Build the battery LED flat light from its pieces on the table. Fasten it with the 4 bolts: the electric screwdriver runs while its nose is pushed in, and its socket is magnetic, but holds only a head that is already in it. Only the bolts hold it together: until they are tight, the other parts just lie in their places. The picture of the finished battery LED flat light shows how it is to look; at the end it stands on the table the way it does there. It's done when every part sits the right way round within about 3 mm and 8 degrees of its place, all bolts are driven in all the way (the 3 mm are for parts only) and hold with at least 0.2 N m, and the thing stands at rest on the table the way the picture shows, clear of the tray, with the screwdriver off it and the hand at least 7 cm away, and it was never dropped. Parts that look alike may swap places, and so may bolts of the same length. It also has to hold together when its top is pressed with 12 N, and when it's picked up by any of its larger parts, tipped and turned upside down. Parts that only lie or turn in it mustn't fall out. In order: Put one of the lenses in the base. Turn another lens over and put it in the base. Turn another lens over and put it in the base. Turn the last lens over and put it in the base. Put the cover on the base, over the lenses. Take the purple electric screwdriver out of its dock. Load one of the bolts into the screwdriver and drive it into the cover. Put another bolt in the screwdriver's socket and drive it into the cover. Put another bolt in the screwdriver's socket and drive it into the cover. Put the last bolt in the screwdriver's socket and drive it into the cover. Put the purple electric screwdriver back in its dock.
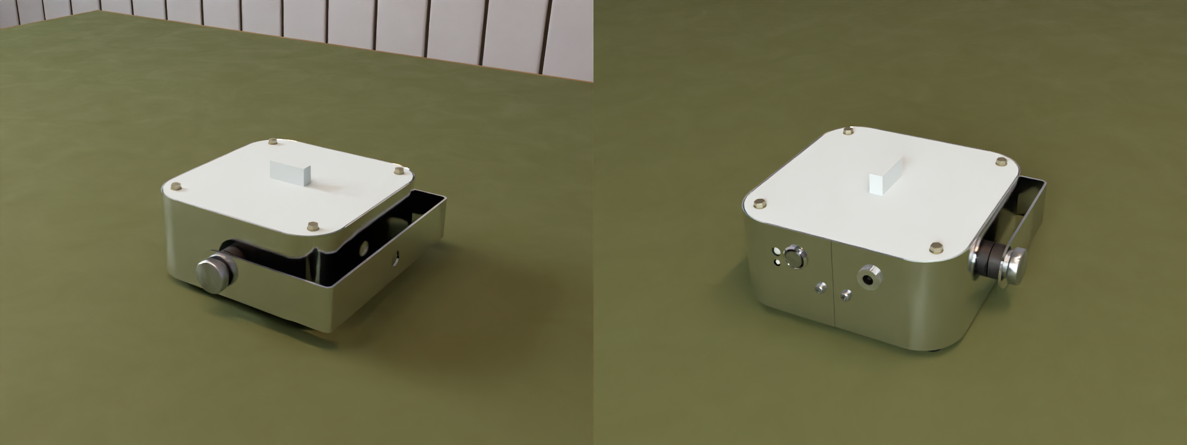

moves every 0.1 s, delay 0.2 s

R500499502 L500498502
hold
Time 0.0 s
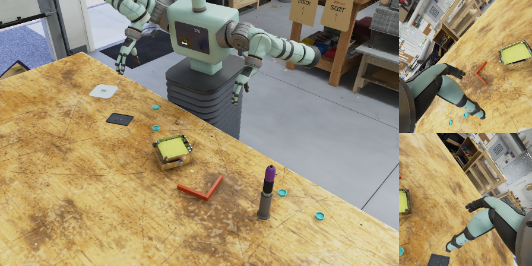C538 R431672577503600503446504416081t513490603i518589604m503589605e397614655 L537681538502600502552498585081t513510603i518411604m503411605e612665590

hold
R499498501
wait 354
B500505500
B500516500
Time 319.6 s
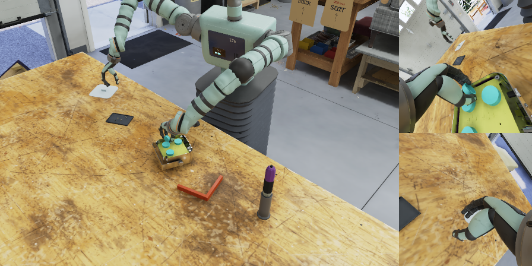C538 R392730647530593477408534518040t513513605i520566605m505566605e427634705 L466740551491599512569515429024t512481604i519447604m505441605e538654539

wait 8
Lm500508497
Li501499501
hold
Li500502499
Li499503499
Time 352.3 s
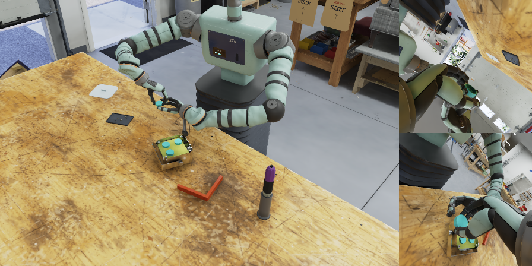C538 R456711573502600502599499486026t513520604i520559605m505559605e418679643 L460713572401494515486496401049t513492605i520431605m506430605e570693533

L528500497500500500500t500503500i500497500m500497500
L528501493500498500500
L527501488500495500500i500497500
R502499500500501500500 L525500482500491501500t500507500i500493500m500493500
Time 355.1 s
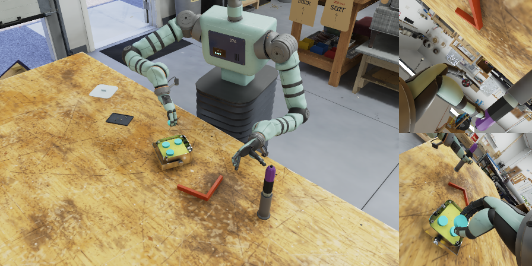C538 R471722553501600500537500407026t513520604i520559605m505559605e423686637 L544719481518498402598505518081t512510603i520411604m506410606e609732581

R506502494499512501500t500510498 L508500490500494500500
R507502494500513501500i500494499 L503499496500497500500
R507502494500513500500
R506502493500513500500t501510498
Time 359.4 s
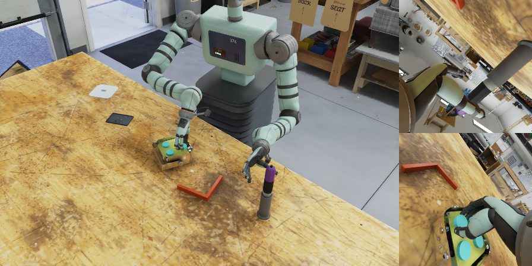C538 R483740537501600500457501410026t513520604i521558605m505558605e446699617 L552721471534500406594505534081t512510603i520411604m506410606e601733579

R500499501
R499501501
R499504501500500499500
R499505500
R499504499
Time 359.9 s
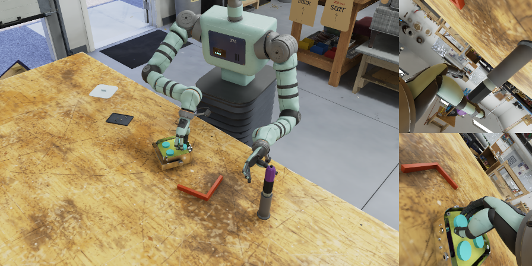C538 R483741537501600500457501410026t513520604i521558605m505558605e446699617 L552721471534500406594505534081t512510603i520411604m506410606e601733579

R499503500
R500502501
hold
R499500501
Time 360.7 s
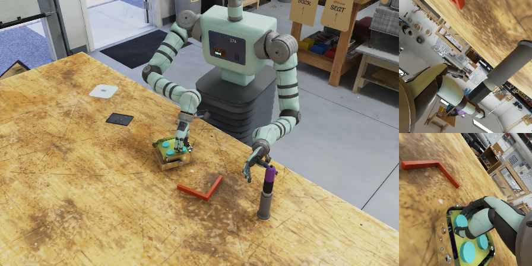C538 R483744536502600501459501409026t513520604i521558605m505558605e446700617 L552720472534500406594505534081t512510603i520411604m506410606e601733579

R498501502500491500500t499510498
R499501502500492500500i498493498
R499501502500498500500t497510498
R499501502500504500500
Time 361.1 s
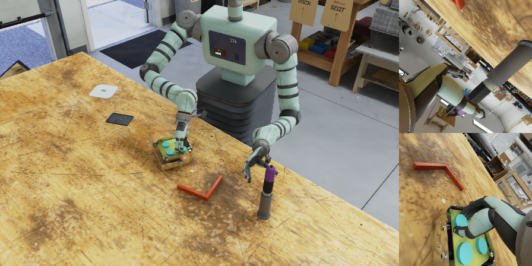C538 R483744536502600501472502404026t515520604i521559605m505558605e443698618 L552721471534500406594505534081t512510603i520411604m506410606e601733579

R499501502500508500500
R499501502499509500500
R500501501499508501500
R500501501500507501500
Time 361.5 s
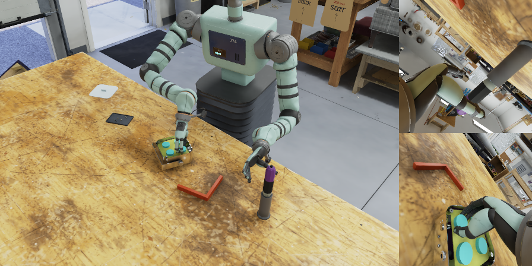C538 R483744537502600502468502405026t514520604i520559605m505558605e444699618 L552720471534500406594505534081t512510603i520411604m506410606e601733579

R500501500500502500500i500494499
R500501500500496500500e496496500
R500501500499493500500t501510498
R500501500499492500500
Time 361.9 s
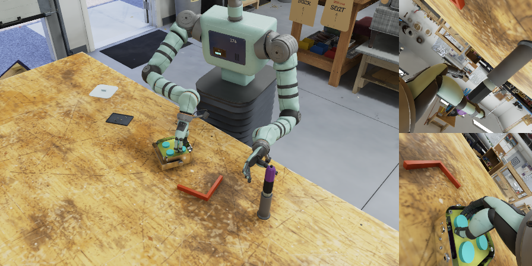C538 R483744536502600501461502408026t512519604i520558605m505558605e446700617 L552720471534500406594505534081t512510603i520411604m506410606e601733579

R499501501500492500500
R499501501500493500500
R499501502500498500500
R499501502500503501500
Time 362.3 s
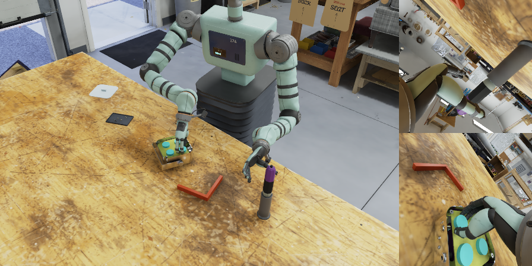C538 R483744536502600501471502404026t513519604i520558605m505558605e443698618 L552720472534500406594505534081t512510603i520411604m506410606e601733579

R499501502499505501500
R499502502499505500500
R499502502500504500500
hold
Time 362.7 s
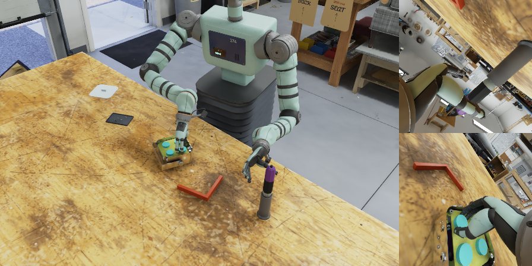C538 R483744536502600501470502405026t513519604i521558605m505558605e443698618 L552720471534500406594505534081t512510603i520411604m506410606e601733579

hold
hold
hold
Rt501510498
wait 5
Ri498494498
hold
hold
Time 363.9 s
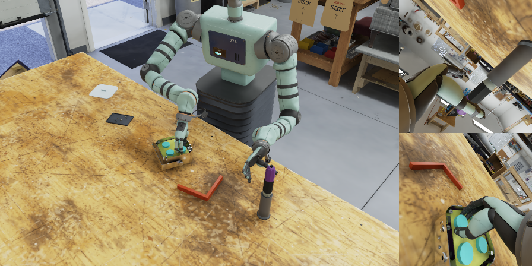C538 R483744536502600501466502406026t513520604i521558605m505558605e444699618 L552720471534500406594505534081t512510603i520411604m506410606e601733579

R500501501i499494499
R500499501
R500498501
R500496502
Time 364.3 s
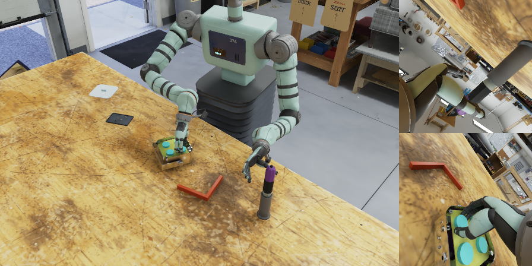C538 R483744536502600502466502406026t512520604i520558605m505558605e444699618 L552720471534500406594505534081t512510603i520411604m506410606e601733579

R500494502
hold
hold
hold
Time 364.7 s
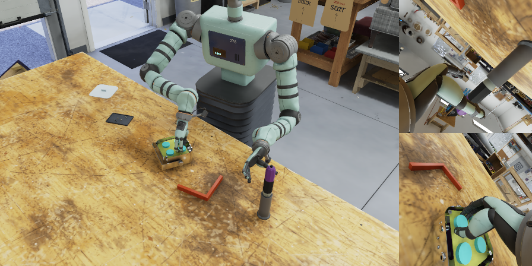C538 R483743536502600501466502406026t513520604i520558605m505558605e444699618 L552720471534500406594505534081t512510603i520411604m506410606e601733579

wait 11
R500498502500501500500
R500498502499504500500
R500499501499507500500
R500500502500509500500
R501500502500508500500
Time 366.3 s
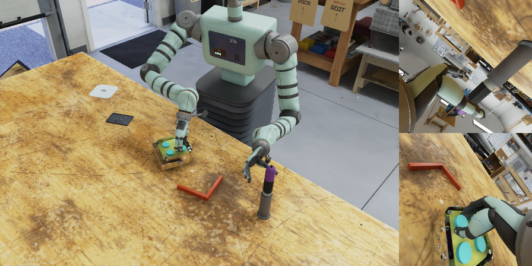C538 R483742537502600501464501407026t513520604i520558605m505558605e444699618 L552720471534500406594505534081t512510603i520411604m506410606e601733579

R501501502499504500500
R500502501
R500501501500501500500
R500500502500499500500
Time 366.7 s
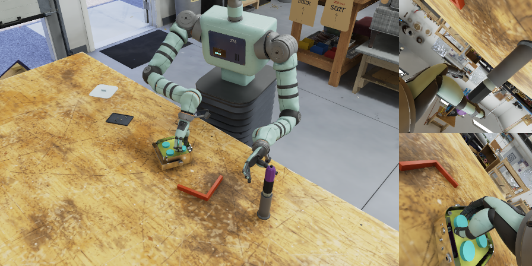C538 R483743537502600500455501411026t513520604i520558605m505558605e447701617 L552721471534500406594505534081t512510603i520411604m506410606e601733579

R500500502500495500500
R500500501500492500500e492494502
R499500502500491500500
R499500502500490500500t500510498
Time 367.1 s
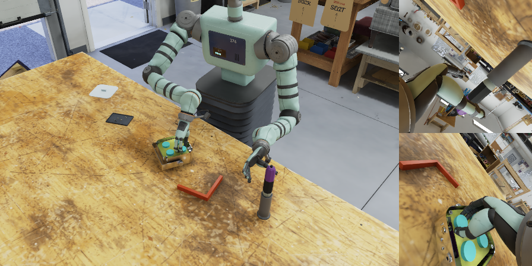C538 R483744537502600500457501410026t513520604i520559605m505558605e446701617 L552720471534500406594505534081t512510603i520411604m506410606e601733579

R500500502500490500500
R500500502499491500500t499510498
R499500501499491500500
R499500501500493500500
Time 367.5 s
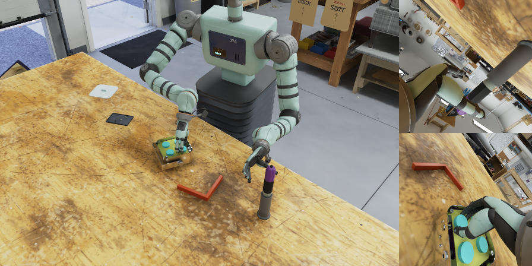C538 R483744537502600501470501405026t514520604i520559605m505558605e443698618 L552721471534500406594505534081t512510603i520411604m506410606e601733579

R499500502500500500500
R499500502500506500500
R500500502500508500500
R500500502500509500500
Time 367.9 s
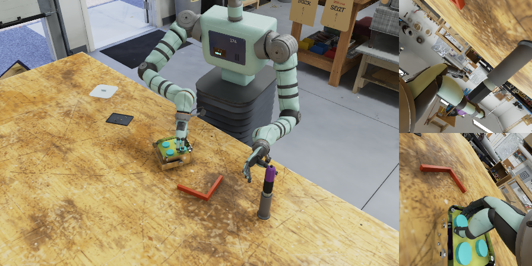C538 R483744537502600501477501403026t513520604i520559605m505558605e442698619 L552720471534500406594505534081t512510603i520411604m506410606e601733579

R500500501500509500500
R500500501499508500500
R500500501499508501500
R500500501500506501500
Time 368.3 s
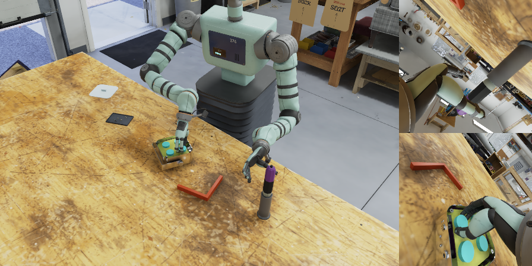C538 R483744537502600501465502406026t511520604i520558605m505559605e444699618 L552720471534500406594505534081t512510603i520411604m506410606e601733579

R500500500500500500500t503510498
R500499500500495500500
R500499501500492500500e493494501
R500499501499492500500
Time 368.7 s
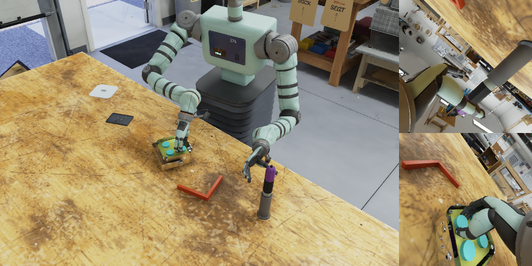C538 R483744537502600500459501409026t510520604i520558605m505559605e446700618 L552720471534500406594505534081t512510603i520411604m506410606e601733579

R500499501499492500500
R500499501500492500500
R500499501500492500500
R499499501500494500500
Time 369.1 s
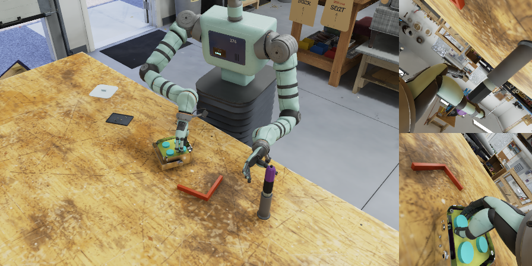C538 R483744537502600500469501405026t512520604i520558605m505559605e443698618 L552720471534500406594505534081t512510603i520411604m506410606e601733579

R499499501500499500500
R499499502500504500500
R500499502499505500500
R501499501499505500500
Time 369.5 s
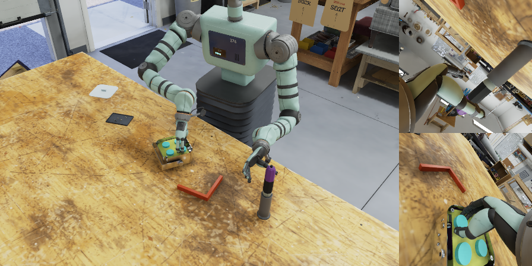C538 R483744537502600501477501403026t513519604i520558605m505558605e442697619 L552720471534500406594505534081t512510603i520411604m506410606e601733579

R500499501500505500500
R500500501500505500500
hold
hold
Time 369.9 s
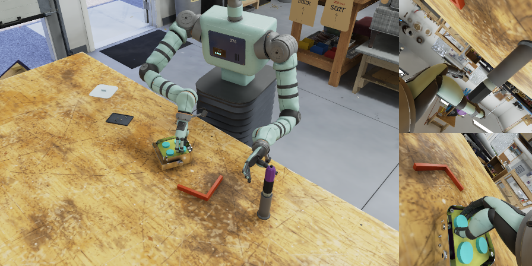C538 R483744537502600501469501405026t512520604i520558605m505558605e443698618 L552720471534500406594505534081t512510603i520411604m506410606e601733579

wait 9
Rt503510498
hold
hold
hold
hold
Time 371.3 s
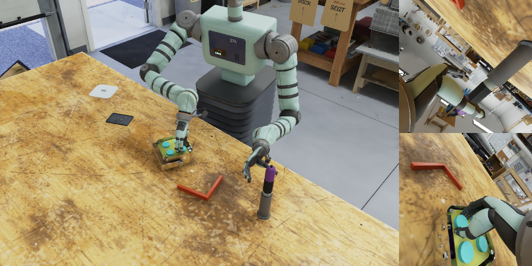C538 R483744537502600501467501406026t512520604i520558605m505558605e444699618 L552720471534500406594505534081t512510603i520411604m506410606e601733579

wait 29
Rm500495498
hold
hold
R501499501m500496499
Rt501505499i500497499m500498499
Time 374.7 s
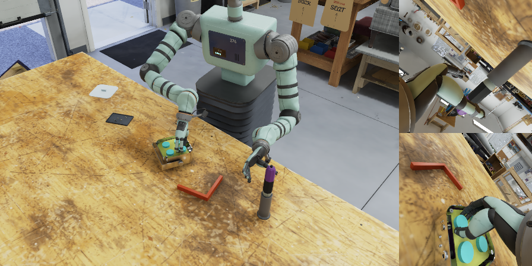C538 R483744537502600501467501406026t512519604i520558605m505558604e444699618 L552720471534500406594505534081t512510603i520411604m506410606e601733579

Rt499500500i500501500m500501500
Rt499499500
R500499501t500498500i500502500m500501500
Rt500497500i500502500m500502500
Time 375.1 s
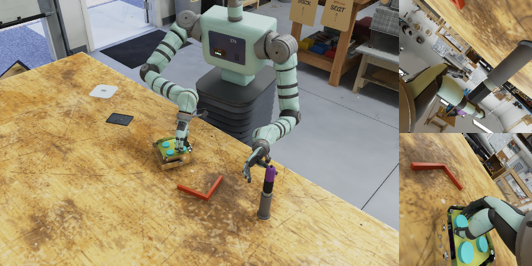C538 R483744537502600501467501406028t512519604i520560605m505559605e444699618 L552721471534500406594505534081t512510603i520411604m506410606e601733579

Rt500496500i500503500m500503500
Rt500495500i500503500m500504500
Rt500494500m500502500
Rm500501500
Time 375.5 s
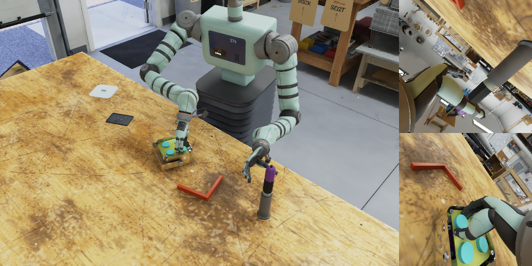C538 R483744537502600500467501406033t512517604i520562605m505562605e444699618 L552720471534500406594505534081t512510603i520411604m506410606e601733579

Rt500495500
hold
R500497501
Rt500499500
Rt500502500i500501500
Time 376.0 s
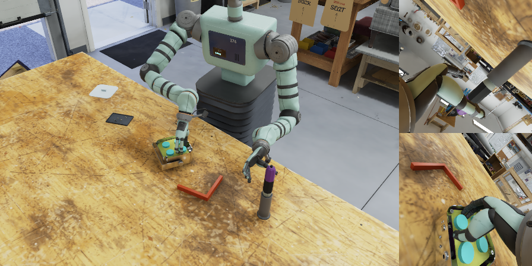C538 R483744537502600500467501406040t512512604i520564605m505564605e444699618 L552720471534500406594505534081t512510603i520411604m506410606e601733579

Rm500501500
hold
Rt501502500
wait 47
R499498502
hold
R500497501
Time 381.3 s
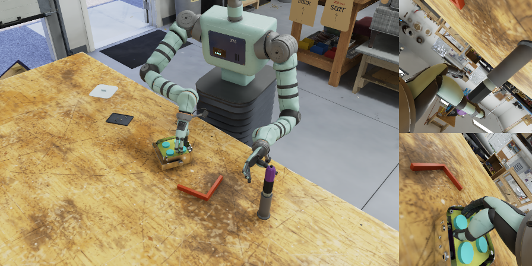C538 R483743537502600500467501406038t513514604i520565605m505564605e444699618 L552721471534500406594505534081t512510603i520411604m506410606e601733579

hold
Rt500504500i500496500m500496500
Ri500495500
Rt500504500i500495500m500496500
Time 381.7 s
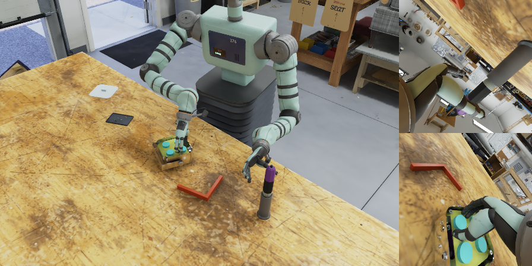C538 R483743537502600500467501406038t513514604i520565605m505564605e444699618 L552721471534500406594505534081t512510603i520411604m506410606e601733579

Rt500504500i500495500m500496500
Ri500495500m500496500
Rt500499500i500499500m500496500
Rt500501500i500499500m500501500
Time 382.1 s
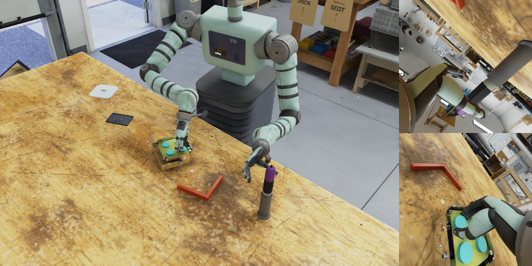C538 R483743537502600500467501406029t513518604i520559605m505559605e444699618 L552721471534500406594505534081t512510603i520411604m506410606e601733579

Rt500506499i500498499m500499499
Rt501510498i499496499m500498499
Rt501511498i499495499m500496499
Rm500496499
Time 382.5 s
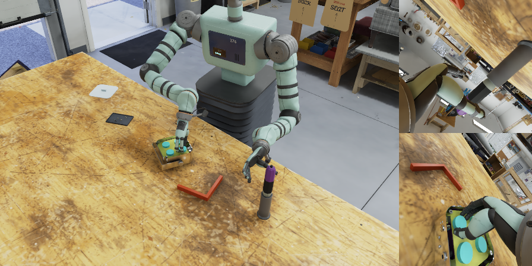C538 R483743537502600500467501406028t513518604i520558605m505559605e444699618 L552721471534500406594505534081t512510603i520411604m506410606e601733579

Ri499494499m500495499
hold
hold
hold
hold
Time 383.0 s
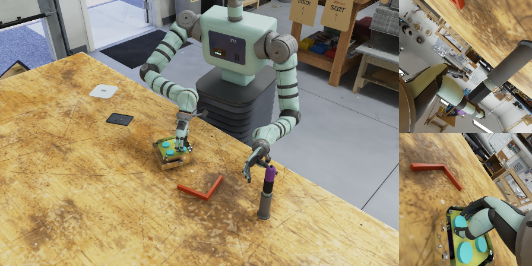C538 R483743537502600500467501406026t513519604i520558605m505558605e444699618 L552721471534500406594505534081t512510603i520411604m506410606e601733579

hold
hold
hold
hold
hold
hold
hold
Rt500510498
hold
hold
hold
hold
Rt501510498
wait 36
R499499501500501500500
R499499501500503500500
R500499501500504500500
R500499501500504500500
R499499501500504500500
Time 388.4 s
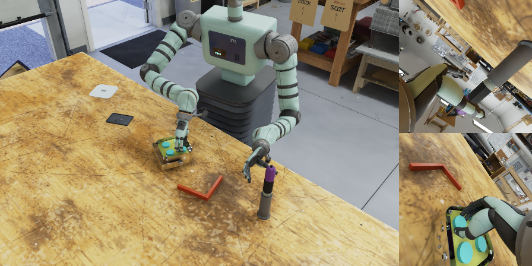C538 R483743537502600501465501406026t513519604i520558605m505558605e444699618 L552720471534500406594505534081t512510603i520411604m506410606e601733579

R499499501499504500500
R499499501499504500500
R499499501500504500500
R500499501500500500500
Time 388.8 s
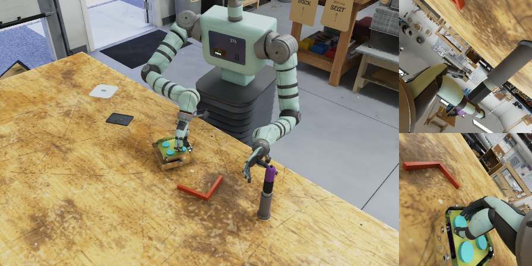C538 R483743537502600500459501409026t513519604i520558605m505558605e445700617 L552721471534500406594505534081t512510603i520411604m506410606e601733579

R501500502500496500500e496496500
R500500502500496500500
hold
hold
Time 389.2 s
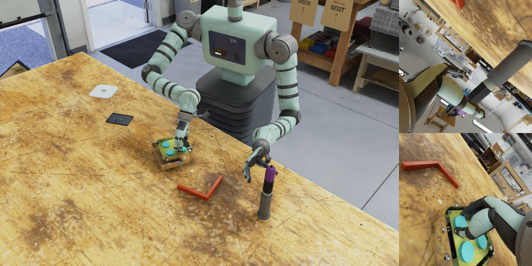C538 R483743537502600500459501409026t513519604i520558605m505558605e445699617 L552721471534500406594505534081t512510603i520411604m506410606e601733579

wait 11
Rt500509499i500494499
Rt500504499i500497499m500498499
Rt500499500i499500500m500501500
Ri499501500
Rt500498500i500502500m500502500
Rt500498500i500502500m500502500
